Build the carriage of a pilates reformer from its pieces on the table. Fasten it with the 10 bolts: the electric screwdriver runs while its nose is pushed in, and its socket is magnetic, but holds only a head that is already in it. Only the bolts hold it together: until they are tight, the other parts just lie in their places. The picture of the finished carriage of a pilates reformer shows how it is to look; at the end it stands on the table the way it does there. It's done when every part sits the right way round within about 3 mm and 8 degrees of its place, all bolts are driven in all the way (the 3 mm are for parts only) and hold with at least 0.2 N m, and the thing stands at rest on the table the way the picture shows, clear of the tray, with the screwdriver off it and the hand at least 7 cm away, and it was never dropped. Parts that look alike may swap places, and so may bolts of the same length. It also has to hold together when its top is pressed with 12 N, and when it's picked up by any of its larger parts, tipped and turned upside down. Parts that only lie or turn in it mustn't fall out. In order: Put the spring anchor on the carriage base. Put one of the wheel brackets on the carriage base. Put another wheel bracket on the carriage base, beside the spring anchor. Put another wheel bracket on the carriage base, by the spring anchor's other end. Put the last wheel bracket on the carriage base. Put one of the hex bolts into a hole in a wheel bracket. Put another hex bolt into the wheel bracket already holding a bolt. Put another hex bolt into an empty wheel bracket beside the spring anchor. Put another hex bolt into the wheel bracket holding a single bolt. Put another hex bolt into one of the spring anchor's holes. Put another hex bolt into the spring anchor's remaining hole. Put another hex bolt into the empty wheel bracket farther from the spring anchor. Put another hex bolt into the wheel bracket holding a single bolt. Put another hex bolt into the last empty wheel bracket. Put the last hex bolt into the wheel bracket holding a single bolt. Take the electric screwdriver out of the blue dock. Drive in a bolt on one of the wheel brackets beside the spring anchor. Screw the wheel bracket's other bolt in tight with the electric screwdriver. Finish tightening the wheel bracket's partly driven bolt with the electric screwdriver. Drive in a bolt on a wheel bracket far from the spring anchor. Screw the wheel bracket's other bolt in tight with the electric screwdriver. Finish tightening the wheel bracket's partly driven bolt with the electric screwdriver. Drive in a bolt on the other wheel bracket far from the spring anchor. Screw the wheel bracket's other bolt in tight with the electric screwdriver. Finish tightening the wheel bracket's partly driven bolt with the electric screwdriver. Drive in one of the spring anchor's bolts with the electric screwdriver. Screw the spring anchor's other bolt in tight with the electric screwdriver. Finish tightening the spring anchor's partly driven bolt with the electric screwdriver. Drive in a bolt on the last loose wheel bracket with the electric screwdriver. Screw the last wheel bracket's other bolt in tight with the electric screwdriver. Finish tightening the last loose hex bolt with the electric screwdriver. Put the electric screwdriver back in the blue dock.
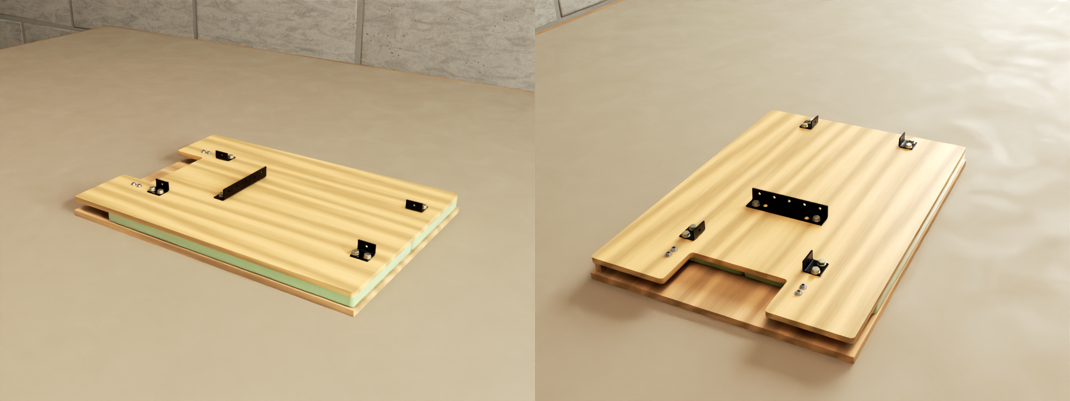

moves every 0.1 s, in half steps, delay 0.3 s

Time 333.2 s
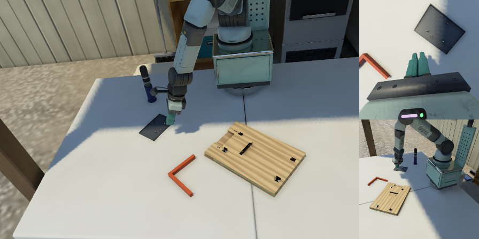C542 R458702472463593498495500600006e516575478

R544498501506566513500
R544498501508566511500
R545498499511566510500
R545496497513566508500
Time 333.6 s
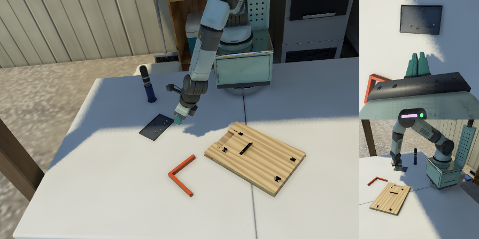C542 R467702472458588521547501588006e524577475

R545496497513566506500
R547498497512564504500
R547498497514564504500
R547498495514562502500
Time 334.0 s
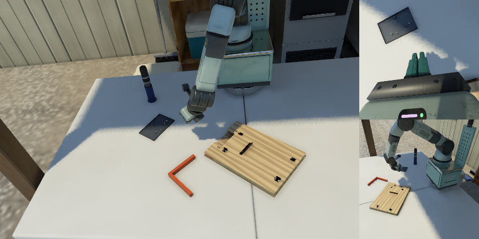C542 R479701472471582550587501549006e525583471

R549500496512562500500
R549500496512562498500
R550500494514562498500
R548498493513562496500
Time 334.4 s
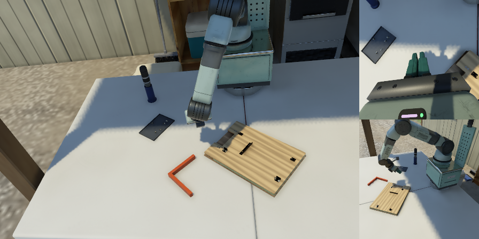C542 R488700471494576564600501508006e522589468

R548498493511562494500
R548496489511562492500
R551496486511562492500
R549496485509560491500
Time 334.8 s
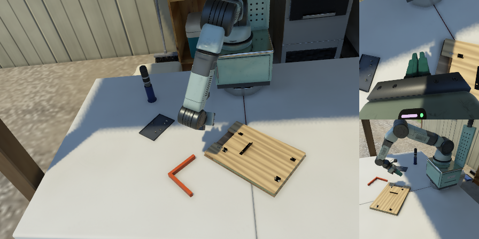C542 R499700469527569567592501462006e515594468

R545498487508560489500
R545498485506558489500
R547498481504560488500e473492516
R546498481504558488500
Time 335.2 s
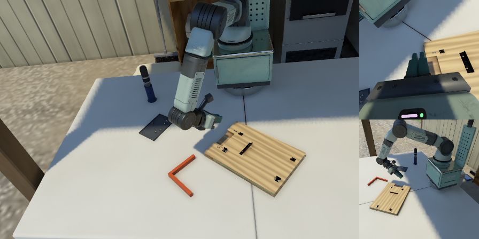C542 R511699466563561549561501421006e505596470

R544502480502558488500
R540504480500558488500
R538504480500558488500
R538506478500558488500
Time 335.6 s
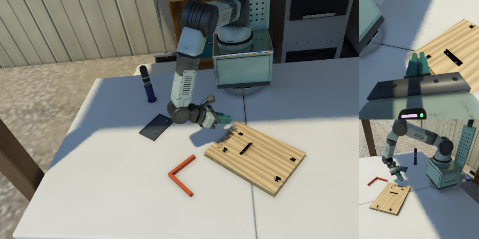C542 R521699462582553522525500403006e501595473

R538506480498556488500
R537506482496556489500e467512515
R538506480494556489500
R540514480493552491500
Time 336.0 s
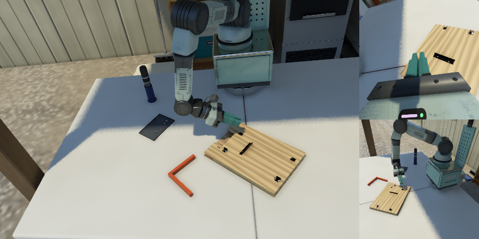C542 R529700457588545484481501402006e493594477

R541524482493550491500
R530532489495536493500
R515534494
R507524497
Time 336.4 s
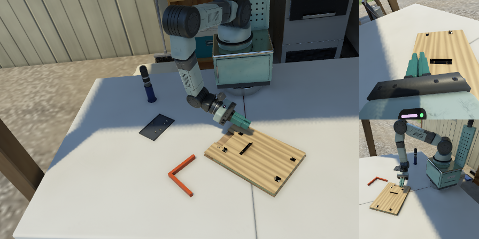C542 R538702452577536447443500418006e486599480

hold
hold
hold
hold
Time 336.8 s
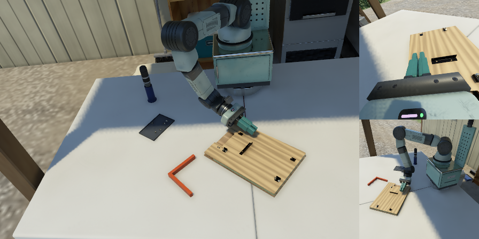C542 R542708451568533435431500428006e483610478

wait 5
R498500500
R490502486
R480504471500502502500
R477506466
R481508469500500500500
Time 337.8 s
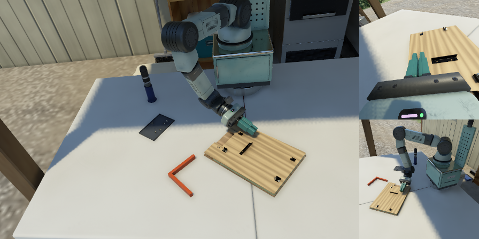C542 R542708450568533435431500428006e483610478

R485510477
R492510487
R495510493
R498508498
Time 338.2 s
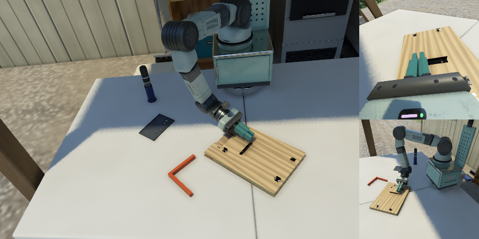C542 R538710444568533434431500428006e484610478

hold
R500502502
hold
hold
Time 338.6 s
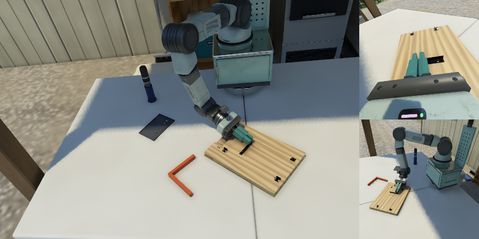C542 R536712442568533435431500428006e483612478

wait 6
R500502498
R502502498
hold
R500502500
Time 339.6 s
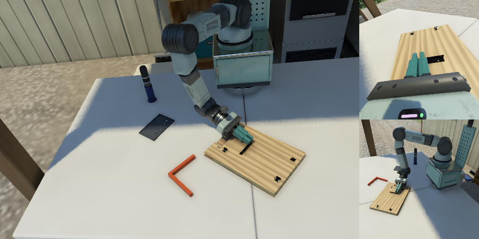C542 R536712442568533435431500428006e483612478

R500502500
hold
hold
hold
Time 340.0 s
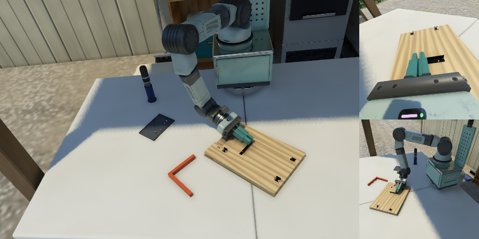C542 R537712442568533435431500428006e483612478

hold
hold
hold
hold
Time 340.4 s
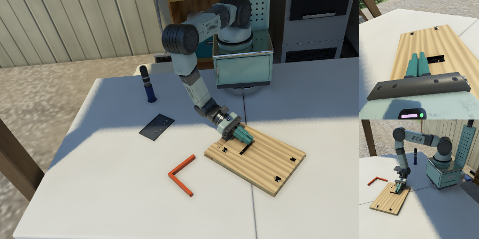C542 R537712442568533435431500428006e483612478

R502502498
hold
R502500502
R500500502
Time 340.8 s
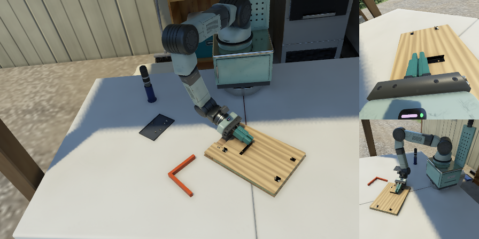C542 R537712442568533435431500428006e483612478

R496502499
hold
R498500498
R500500498
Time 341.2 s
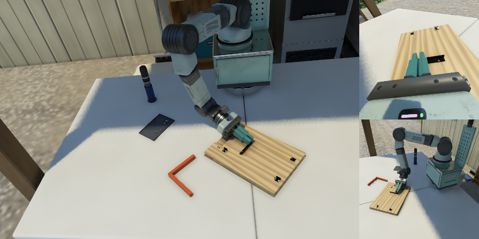C542 R537712442568533435431500428006e483612478

hold
R502500500
R500500502
hold
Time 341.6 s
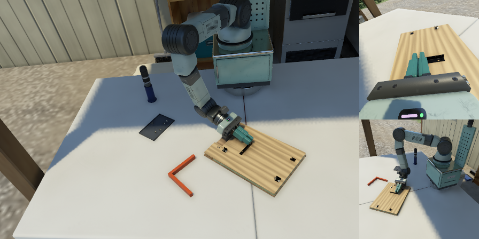C542 R537713442568533435431500428006e483612478

R498500500
hold
hold
R500500500
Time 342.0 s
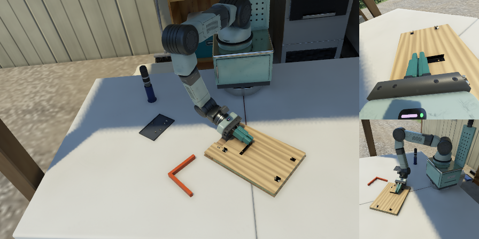C542 R537713442568533435431500428006e483612478

R502500502
hold
R500498502
hold
R498502500
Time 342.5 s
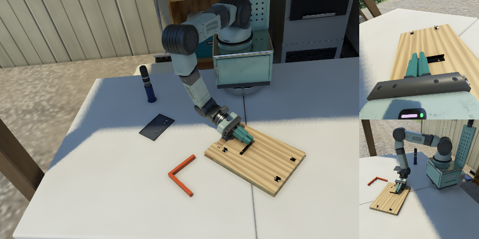C542 R537712442568533434431500428006e483612478

hold
hold
hold
hold
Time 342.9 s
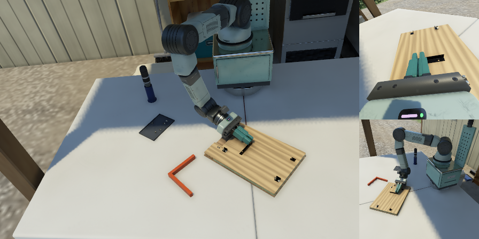C542 R537713442568533435431500428006e483612478

hold
hold
hold
hold
hold
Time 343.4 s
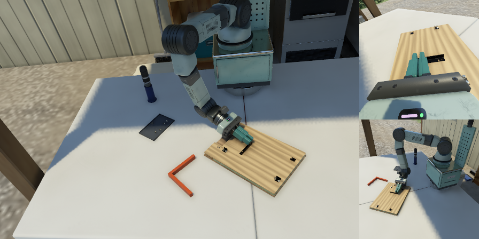C542 R537713442568533435431500428006e483613478

hold
hold
hold
hold
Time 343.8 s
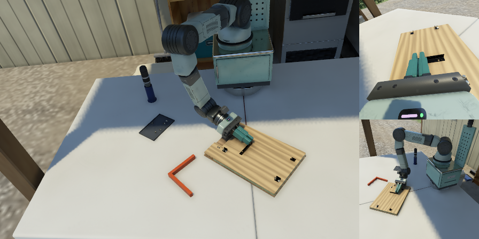C542 R536713442568533435431500428006e483613478

hold
hold
hold
hold
hold
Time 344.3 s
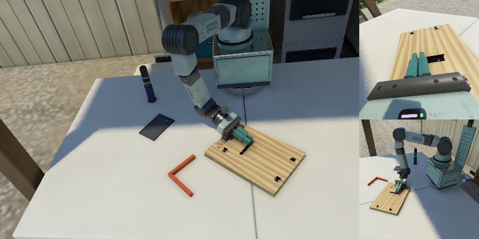C542 R536713442568533435431500428006e483613478

hold
hold
hold
hold
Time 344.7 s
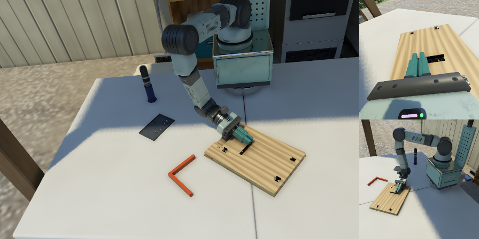C542 R536713442568533435431500428006e483613478

hold
R498502500
hold
R500502500
R500502500500500500503
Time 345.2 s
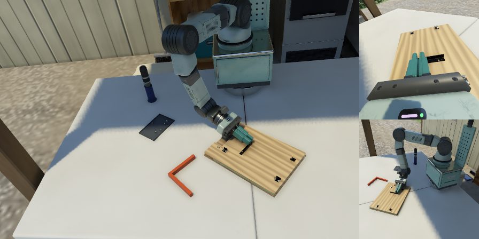C542 R536713442568533435431500428006e483613478

hold
R500496500
R500490500
R502478498
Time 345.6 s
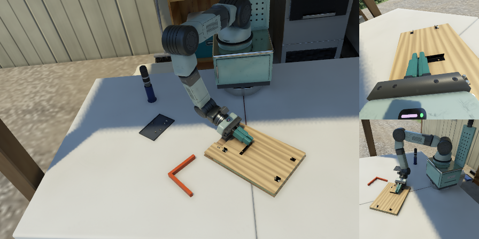C542 R536713442568533435431500428008e483613478

R504468501500500500520
R497462504
R487460508502500500500
R463466518507494507500
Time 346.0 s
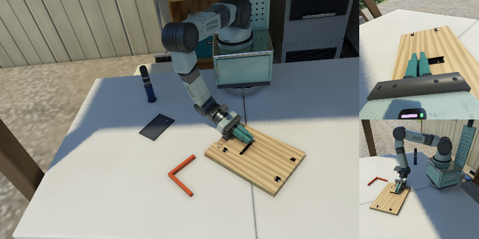C542 R537710442568533435431500428015e483611478

R436478533514488516500
R421488542519484521500
R416492546520482525500
R414498547520480527500e524446512
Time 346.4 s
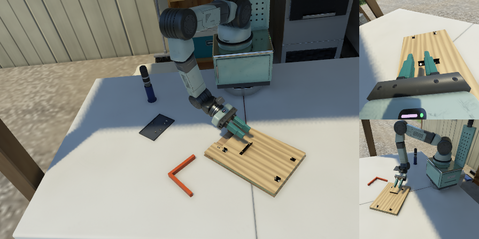C542 R531702445568538438433500426028e484600481

R416502548520480529500
R411506551519480531500
R409510551519480531500
R407510550519478531500
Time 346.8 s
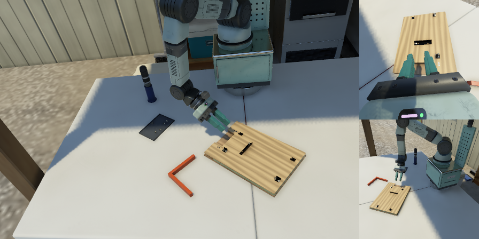C542 R510701457565562457445499417028e488584486

R405510550517478533500
R408508546515480535500
R409506549515480535500
R407504548513480534500
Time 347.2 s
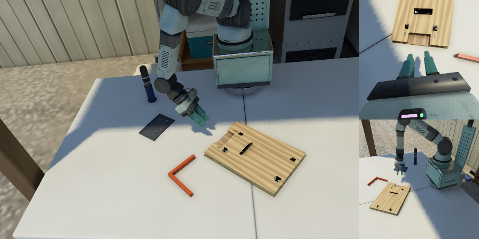C542 R492702467555579473457500410028e490580487

R408504544511478536500
R408506546511478536500
R408508546509480536500e503506494
R404512546507482535500
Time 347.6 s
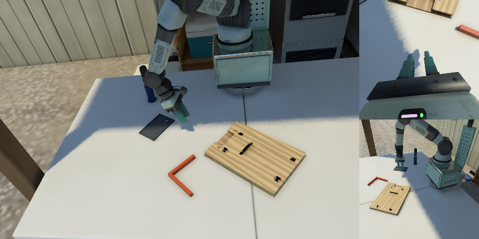C542 R469703479532594490473499404028e493578487

R404516544507482535500
R412526543505484531500
R421536538502486525500
R443540528501490516500
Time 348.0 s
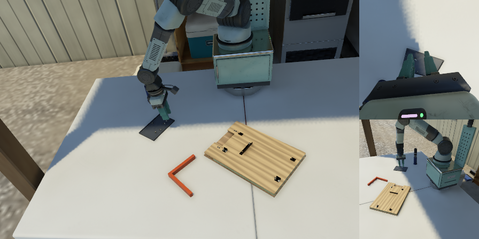C542 R451705488510599498485499401028e492579487

R476538510
R494526499
R500510498
hold
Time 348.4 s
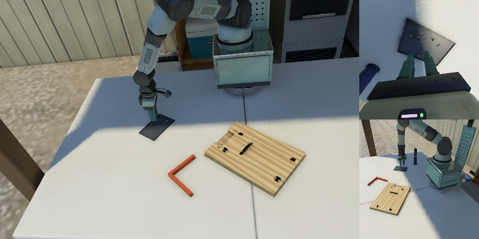C542 R436713495494600500494500400028e483584490

hold
hold
hold
hold
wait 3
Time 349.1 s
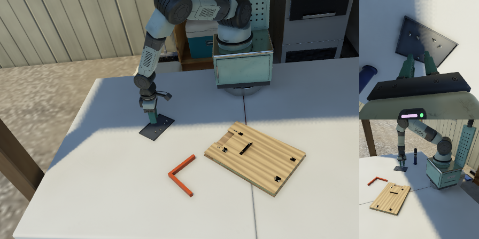C542 R436715495494600500494500400028e481587490

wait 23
R500502502500500500496
R499506504
R499510506
R499510506
R499512504500500500496
R500512500
R500510500500500500496
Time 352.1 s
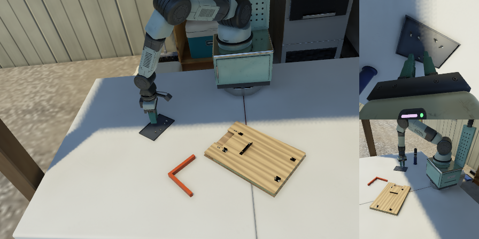C542 R436717496494600500494500400024e480587491

R500510500
R500510500500500500496
R500510500
R500508500
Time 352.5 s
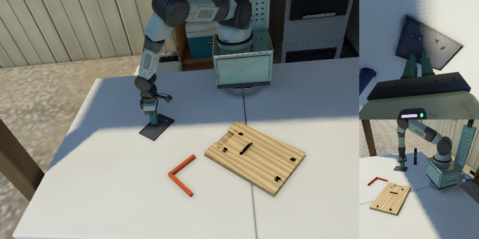C542 R436719496494600500494500400016e479589491

R500506500
R500504500
R500504500
R500502500500500500503
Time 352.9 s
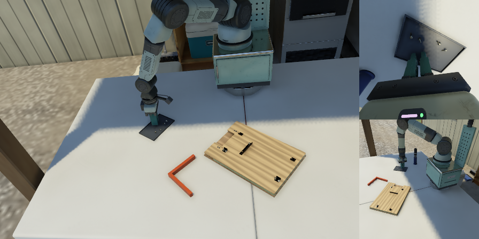C542 R436721496494600500494500400012e478591491

R500502500500500502497
hold
R500502500500500500496
R500502498500500500497
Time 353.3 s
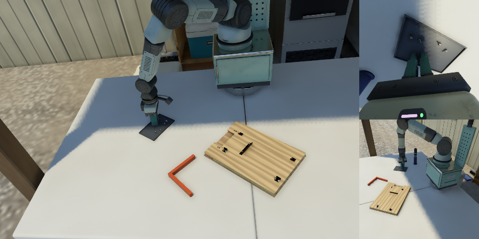C542 R436721496494600500494500400015e478591491

R500502500500500500497
hold
R500502500500500500497
R500500500
